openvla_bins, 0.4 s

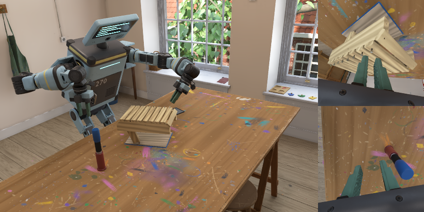R -375 39 1426, 6 91 40, 97 5 -25, 35. L 82 -31 1676, -54 84 11, 37 35 -86, 13. Base. Camera 868, -6 -91 -40

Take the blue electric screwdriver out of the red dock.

128 128 128 128 128 128 81 129 122 126 128 128 128 30 128 128 128
